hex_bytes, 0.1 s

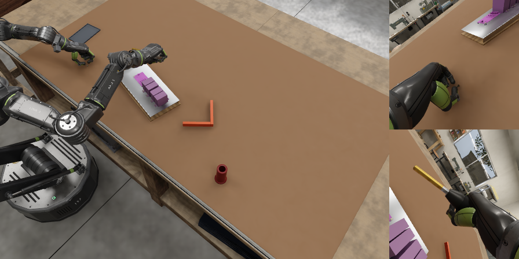R -141 909 922, 48 86 16, 41 -38 83, 0, tips 35 63 103, 20 36 70, 5 35 70, -9 31 64, -22 31 60. L -543 1099 1102, 13 98 -17, -89 4 -45, 1, tips 17 -35 106, 19 -59 108, 6 -43 74, -10 -40 66, -21 -39 60. Base. Camera 1863, 0 84 54, 100 0 0

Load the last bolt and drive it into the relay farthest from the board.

800800800800800800FFF80080080080080080080080080080080080080080080080A7FF813800800800FFF800800800800800800800800800800800800800800800800800800
